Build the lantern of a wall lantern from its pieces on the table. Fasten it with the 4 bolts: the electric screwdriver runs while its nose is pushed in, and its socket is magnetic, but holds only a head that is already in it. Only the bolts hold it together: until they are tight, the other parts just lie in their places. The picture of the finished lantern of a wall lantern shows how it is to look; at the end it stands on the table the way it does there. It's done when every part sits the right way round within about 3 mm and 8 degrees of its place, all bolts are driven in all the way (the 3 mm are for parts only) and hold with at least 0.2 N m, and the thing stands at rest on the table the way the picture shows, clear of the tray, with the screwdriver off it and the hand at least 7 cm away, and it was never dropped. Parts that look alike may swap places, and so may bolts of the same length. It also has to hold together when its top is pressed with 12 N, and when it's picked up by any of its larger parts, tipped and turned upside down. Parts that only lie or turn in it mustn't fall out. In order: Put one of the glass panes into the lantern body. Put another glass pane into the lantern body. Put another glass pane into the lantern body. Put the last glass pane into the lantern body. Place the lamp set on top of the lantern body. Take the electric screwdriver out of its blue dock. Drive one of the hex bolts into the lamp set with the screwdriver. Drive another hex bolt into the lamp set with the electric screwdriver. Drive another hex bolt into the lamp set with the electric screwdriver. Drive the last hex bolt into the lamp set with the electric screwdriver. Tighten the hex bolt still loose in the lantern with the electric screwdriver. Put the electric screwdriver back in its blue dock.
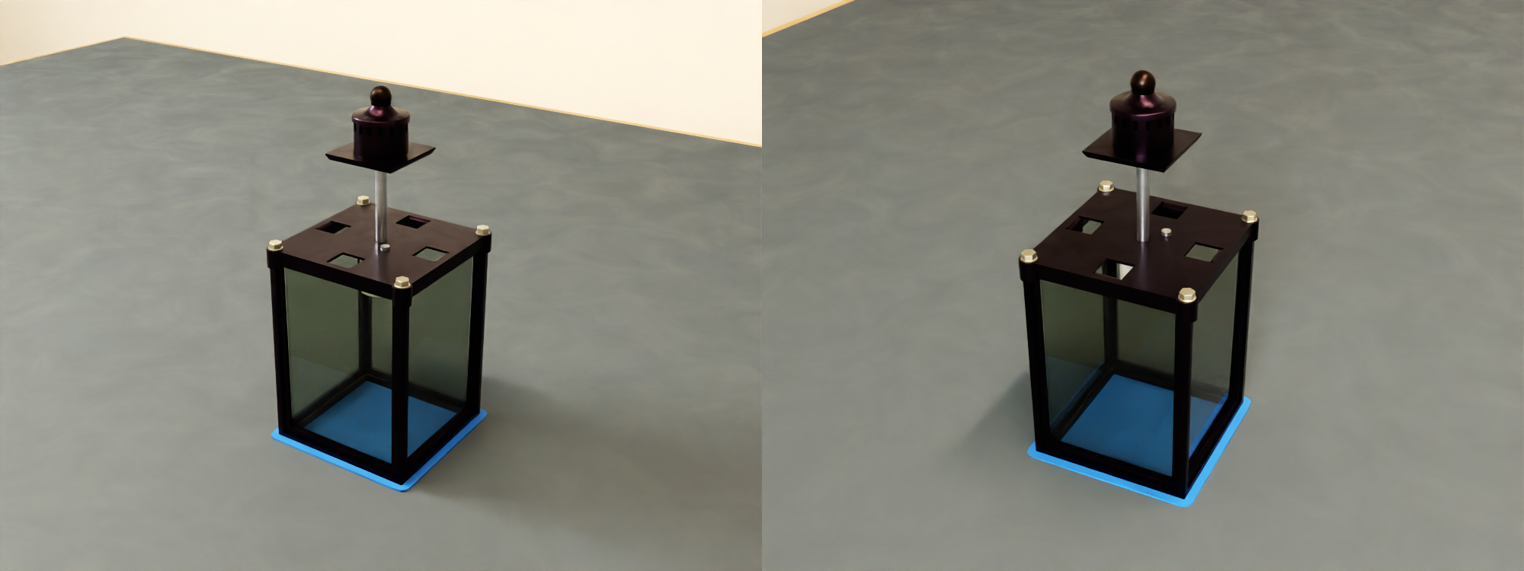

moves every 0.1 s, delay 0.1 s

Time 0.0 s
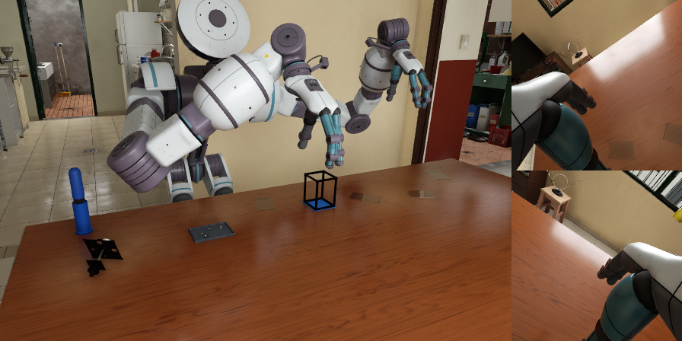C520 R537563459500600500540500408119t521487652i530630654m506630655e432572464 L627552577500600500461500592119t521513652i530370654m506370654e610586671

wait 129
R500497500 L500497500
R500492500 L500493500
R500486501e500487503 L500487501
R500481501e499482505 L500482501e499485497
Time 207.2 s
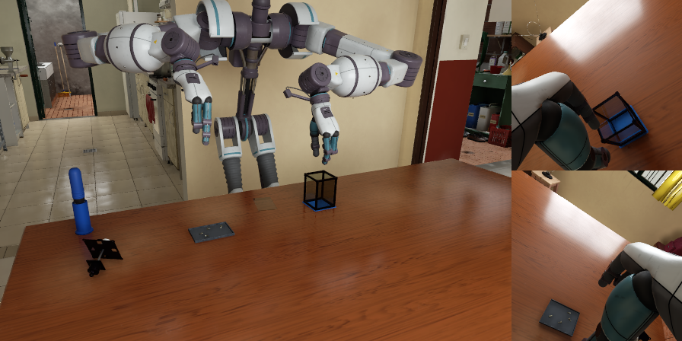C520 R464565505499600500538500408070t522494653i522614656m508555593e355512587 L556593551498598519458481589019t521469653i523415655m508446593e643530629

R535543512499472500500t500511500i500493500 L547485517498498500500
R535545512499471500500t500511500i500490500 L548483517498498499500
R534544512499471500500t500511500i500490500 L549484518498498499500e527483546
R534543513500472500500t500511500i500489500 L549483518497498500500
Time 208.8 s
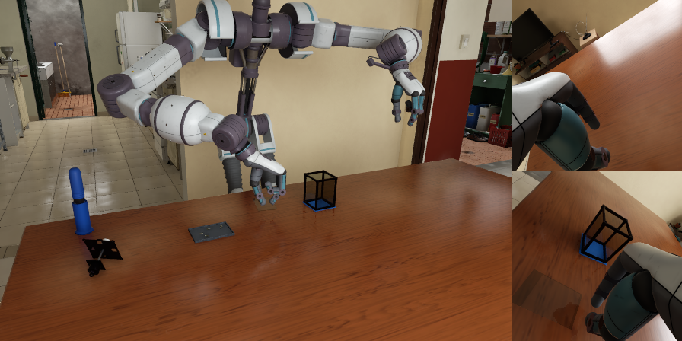C520 R511622523502600495599499513000t522542651i525566651m509554590e387548569 L632568579499600504448496585019t521469653i523415655m508446593e669506705

R500500500t498491504i497516505m500500504 L547484515497498500500
Rm500500503 L541486514497498499500
Rt499492503 L532488512498498499500
Rm500501502 L521492508
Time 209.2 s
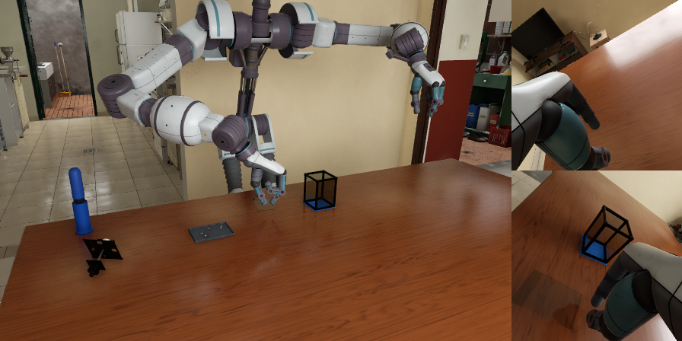C520 R511622523502600495599499513003t521541653i524574654m509554591e387548570 L651562586500600501446499584019t521469653i523415655m508446593e667501719

Ri500501500 L514495505
Rm500500502 L507498502
hold
hold
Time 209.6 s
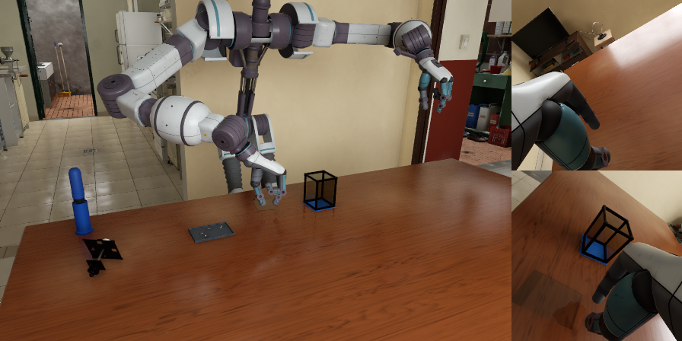C520 R511622523502600495599499513008t521538653i523578655m509555592e387548570 L657559588500600500445500583019t521469653i523415655m508446593e666499724

hold
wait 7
R500501500
R500503500
R500506501
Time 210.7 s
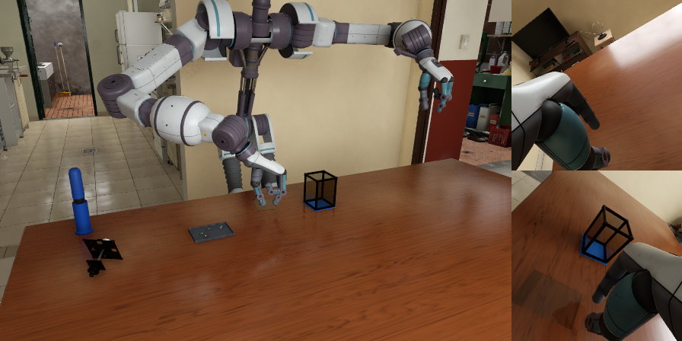C520 R511622523502600495599499513008t521538653i523578655m509554593e387548570 L657559588500600500445500583019t521469653i523415655m508446593e666499724

R500506502
R500506502
R500505502
R500506501
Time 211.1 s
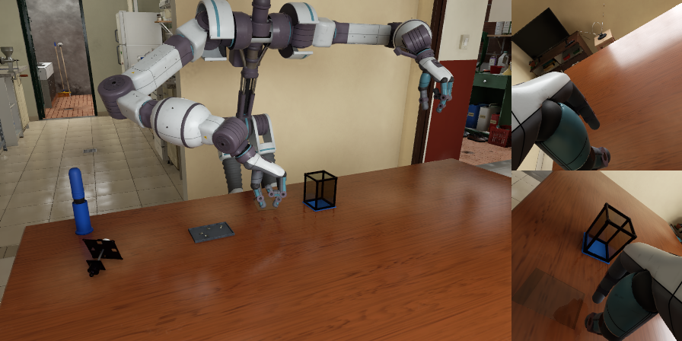C520 R511624524502600495599499513008t521538653i523578655m509554593e387549570 L657559588500600500445500583019t521469653i523415655m508446593e666499724

R501506500
R501506500
R500506500
R500505500
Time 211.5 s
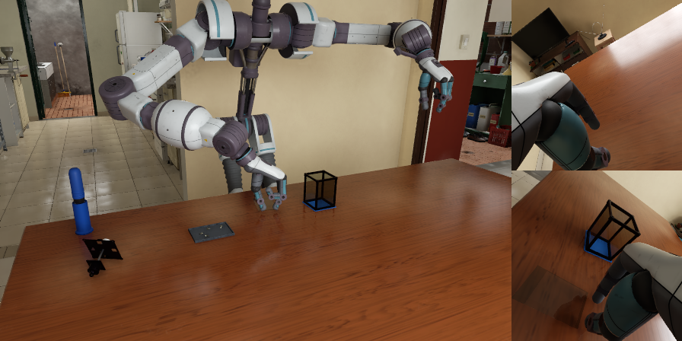C520 R512627524502600495599499513008t521538653i523578655m509554593e388550570 L657559588500600500445500583019t521469653i523415655m508446593e666499724

R500505500
R500500500
hold
hold
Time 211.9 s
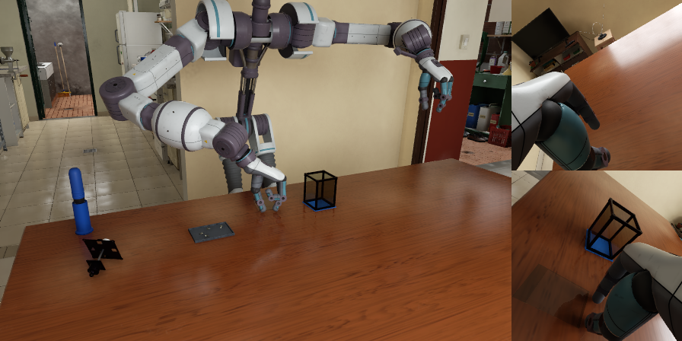C520 R511627524502600495599499513008t521538653i523578655m509554593e388551570 L657559588500600500445500583019t521469653i523415655m508446593e666499724

hold
hold
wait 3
R501501500500499500500
R501502501
